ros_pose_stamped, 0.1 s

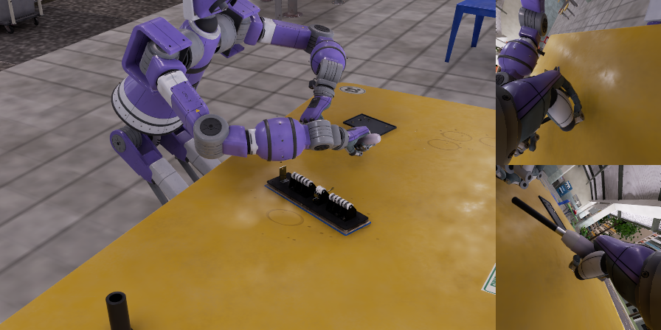R 655 29 31, 43 37 -82, 1 91 41, 0, tips 35 64 102, 20 40 65, 5 39 65, -10 38 59. L 466 68 16, 29 -9 -95, 24 97 -2, 0, tips 18 -41 106, 19 -54 108, 7 -45 63, -10 -43 56. Base. Camera 1275 -1522 905, -49 73 -48, 84 54 -3
right_pose: {position: {x: 0.6550, y: 0.0288, z: 0.0307}, orientation: {x: 0.052, y: 0.954, z: 0.204, w: 0.216}}
right_gripper: {position: 0.0000}
right_thumb: {thumb_x: 0.0346, thumb_y: 0.0645, thumb_z: 0.1019}
right_index: {index_x: 0.0204, index_y: 0.0400, index_z: 0.0651}
right_middle: {middle_x: 0.0052, middle_y: 0.0394, middle_z: 0.0648}
right_ring: {ring_x: -0.0100, ring_y: 0.0377, ring_z: 0.0586}
left_pose: {position: {x: 0.4661, y: 0.0677, z: 0.0163}, orientation: {x: 0.117, y: 0.981, z: -0.027, w: 0.150}}
left_gripper: {position: 0.0000}
left_thumb: {thumb_x: 0.0184, thumb_y: -0.0412, thumb_z: 0.1063}
left_index: {index_x: 0.0194, index_y: -0.0537, index_z: 0.1077}
left_middle: {middle_x: 0.0067, middle_y: -0.0448, middle_z: 0.0629}
left_ring: {ring_x: -0.0102, ring_y: -0.0427, ring_z: 0.0557}
base: {forward: 0.0000, left: 0.0000, turn_left: 0.000}

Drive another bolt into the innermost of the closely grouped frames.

right_pose: {position: {x: 0.6415, y: 0.0374, z: 0.0165}, orientation: {x: 0.053, y: 0.956, z: 0.204, w: 0.203}}
right_thumb: {thumb_x: 0.0343, thumb_y: 0.0652, thumb_z: 0.1014}
right_index: {index_x: 0.0205, index_y: 0.0467, index_z: 0.0577}
right_middle: {middle_x: 0.0050, middle_y: 0.0474, middle_z: 0.0588}
right_ring: {ring_x: -0.0106, ring_y: 0.0445, ring_z: 0.0542}
left_pose: {position: {x: 0.4617, y: 0.0577, z: 0.0083}, orientation: {x: 0.165, y: 0.974, z: -0.029, w: 0.151}}
left_thumb: {thumb_x: 0.0189, thumb_y: -0.0442, thumb_z: 0.1050}
left_index: {index_x: 0.0199, index_y: -0.0503, index_z: 0.1053}
left_middle: {middle_x: 0.0067, middle_y: -0.0446, middle_z: 0.0635}
left_ring: {ring_x: -0.0102, ring_y: -0.0424, ring_z: 0.0561}
base: {forward: 0.0000, left: 0.0001, turn_left: 0.000}
